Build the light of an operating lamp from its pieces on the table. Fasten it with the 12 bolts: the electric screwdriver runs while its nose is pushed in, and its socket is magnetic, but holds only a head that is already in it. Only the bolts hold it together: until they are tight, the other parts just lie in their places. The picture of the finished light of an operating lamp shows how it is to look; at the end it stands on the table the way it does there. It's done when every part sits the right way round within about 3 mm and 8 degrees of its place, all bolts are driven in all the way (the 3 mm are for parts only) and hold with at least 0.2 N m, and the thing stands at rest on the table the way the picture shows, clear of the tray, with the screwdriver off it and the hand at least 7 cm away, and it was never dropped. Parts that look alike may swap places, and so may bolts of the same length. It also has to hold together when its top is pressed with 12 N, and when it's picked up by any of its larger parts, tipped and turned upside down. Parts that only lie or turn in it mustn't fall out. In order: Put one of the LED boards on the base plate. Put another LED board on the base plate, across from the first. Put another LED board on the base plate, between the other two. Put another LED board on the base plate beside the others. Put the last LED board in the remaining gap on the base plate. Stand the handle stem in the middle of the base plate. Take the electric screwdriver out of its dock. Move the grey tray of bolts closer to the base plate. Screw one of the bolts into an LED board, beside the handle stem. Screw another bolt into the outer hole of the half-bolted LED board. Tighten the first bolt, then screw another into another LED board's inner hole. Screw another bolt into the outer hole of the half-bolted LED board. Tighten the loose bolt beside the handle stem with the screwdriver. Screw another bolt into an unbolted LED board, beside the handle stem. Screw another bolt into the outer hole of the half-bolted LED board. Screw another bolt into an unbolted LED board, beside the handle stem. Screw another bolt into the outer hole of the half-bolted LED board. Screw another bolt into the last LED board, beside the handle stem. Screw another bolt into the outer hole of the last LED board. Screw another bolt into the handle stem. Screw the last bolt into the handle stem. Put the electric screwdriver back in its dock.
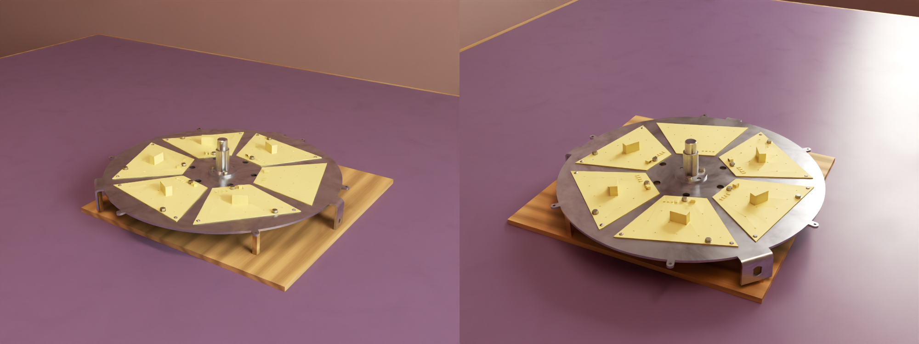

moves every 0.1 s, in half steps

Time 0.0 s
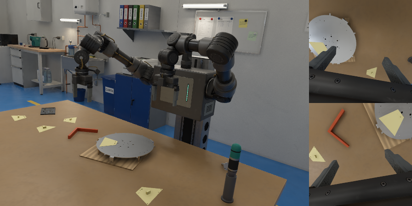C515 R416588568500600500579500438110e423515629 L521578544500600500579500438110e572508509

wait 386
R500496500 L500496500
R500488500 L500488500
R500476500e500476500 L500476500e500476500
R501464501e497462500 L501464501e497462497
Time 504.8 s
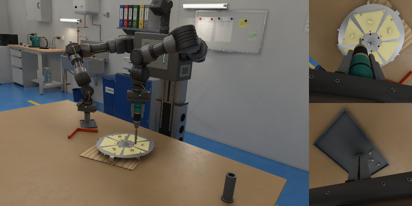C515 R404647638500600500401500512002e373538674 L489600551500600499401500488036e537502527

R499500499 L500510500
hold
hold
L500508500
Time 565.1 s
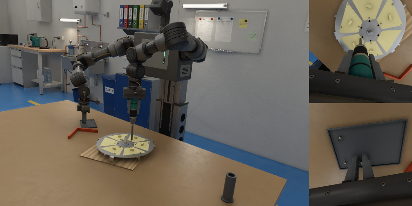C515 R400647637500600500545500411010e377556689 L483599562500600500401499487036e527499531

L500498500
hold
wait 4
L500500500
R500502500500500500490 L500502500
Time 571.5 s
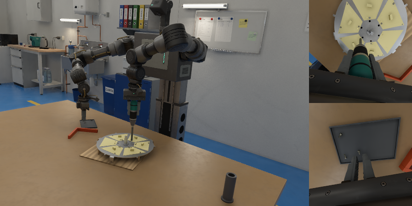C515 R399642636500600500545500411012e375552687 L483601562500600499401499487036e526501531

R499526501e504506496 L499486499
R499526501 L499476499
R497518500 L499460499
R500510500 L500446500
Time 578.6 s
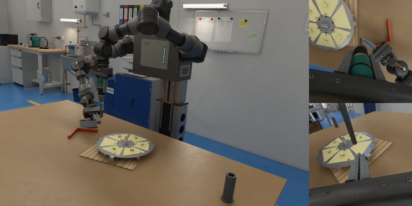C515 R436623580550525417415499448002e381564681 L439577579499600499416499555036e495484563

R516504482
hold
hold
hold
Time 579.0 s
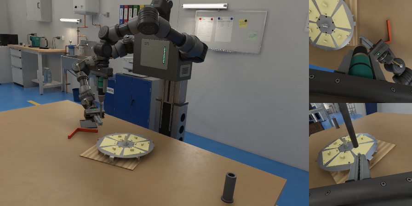C515 R438624578551524417415499447002e383565679 L439577579499600499416499555036e495484562

hold
hold
hold
hold
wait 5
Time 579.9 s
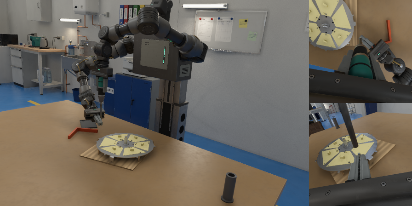C515 R438624578551524417415500447002e383565679 L439577579499600499416499555036e495484562

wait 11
R500498500
R500490503 L500498500500490500500
R500480506 L500496500500476500500
R500476506 L500496500500462500500
R501478501 L501496501500454500500
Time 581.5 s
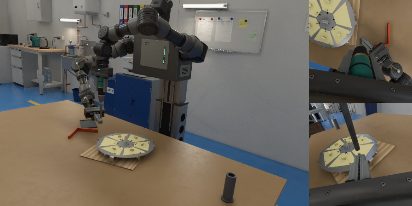C515 R438621579551524417415500447002e381563680 L438577579499600499411499546036e495485562

R500484500 L501498501500454500500
R500488500 L500498500500462500500
R500492500 L500498500500494500500
L501498501500528500500
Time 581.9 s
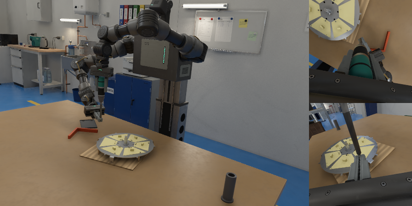C515 R438619579551524417415500447002e381562681 L438577579499600499402499520036e495487561

L501498501500554500500
L503498500500564500500
R501496499 L503498500500566500500e501480510
R503496500 L501498499500566500500
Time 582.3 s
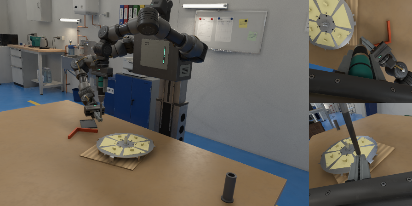C515 R438618579551524418415500447002e380562681 L439577579499600500418499557036e495484562

L501498501500564500500
R500496503 L501500501500562500500
L500500500500560500500
R497496500499500499500 L500500500500550500500
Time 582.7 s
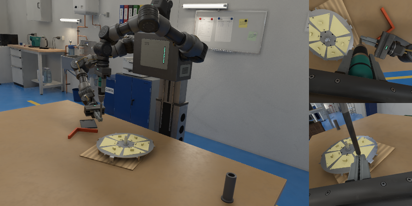C515 R438618579551525418415500447002e380561681 L439577579499600500449499586036e496482564

L500500500500514500500
R501496499 L501500501500474500500
L503500500500444500500
L503500500500432500500e499514493
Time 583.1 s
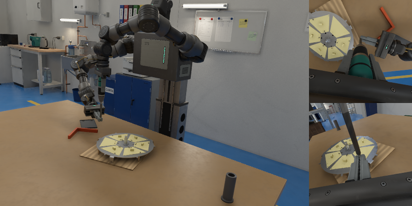C515 R438618579551524418415500447002e380562681 L439577579499600500443500582036e496482564

R501496501 L501502501500428500500
L501500501501428499500
L500500503500428500500
L500502500500428500500
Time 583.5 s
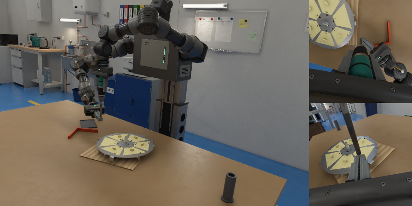C515 R438617579551524417415500447001e380562681 L439577579499600499411500545036e495485562

L500500500501428501500
L501498499501428501500e500514492
L501500501500428500500
L501498501500428500500
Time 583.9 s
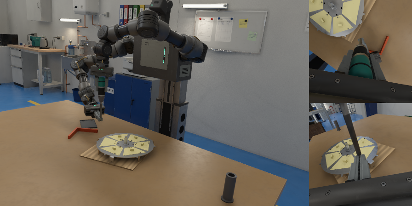C515 R438618579551524417415500447001e380562681 L439577579499600499400499498036e495489561

L499498501500428500500e499500501
L500498500500432500500
L500498500500456500500
hold
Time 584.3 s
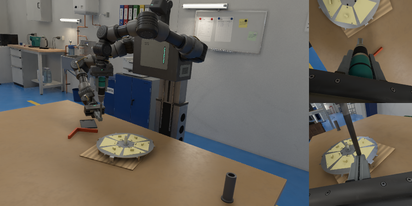C515 R438618579551524417415500447001e380562681 L438577579500600499410499456036e495490561

hold
hold
hold
hold
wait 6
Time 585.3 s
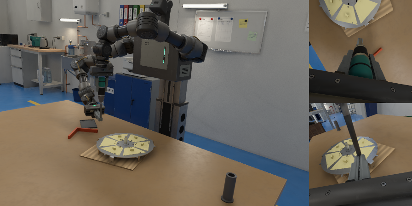C515 R438618579551524417415500447000e380562681 L438577579500600499410500456036e495490560

hold
hold
hold
hold
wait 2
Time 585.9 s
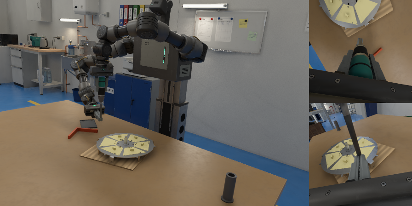C515 R438618579551524417415500447000e380562681 L438577579500600499410500456036e495490560

hold
hold
hold
hold
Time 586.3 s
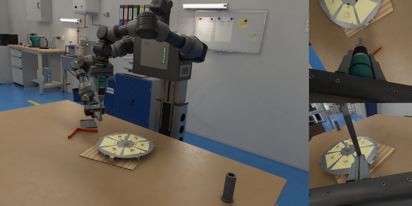C515 R438618579551524417415500447000e380562681 L438577579500600499410500456036e495490560

hold
hold
hold
hold
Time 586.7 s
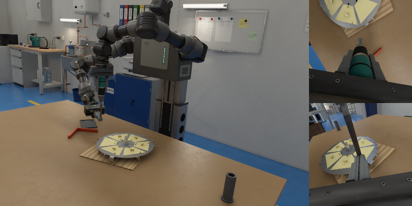C515 R438618579551524417415500447000e380562681 L438577579500600499410500456036e495490560

hold
hold
hold
hold
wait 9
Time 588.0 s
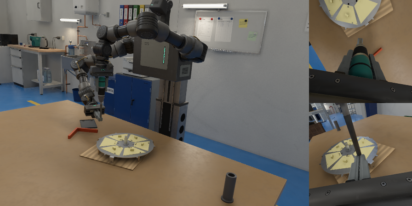C515 R438618579551524417415500447000e380562681 L438577579500600499410500456036e495490560

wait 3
R500500500500498500514
R500500500500498500509
hold
hold
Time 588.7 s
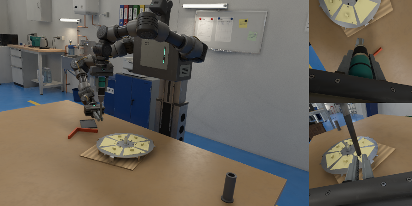C515 R438618579552524418415500447009e380562681 L438577579500600499410499456036e495490560

hold
R492494515 L507494502e504490499
R479490533501502501500 L514490500
R450494552517512506500 L532492502500504500500
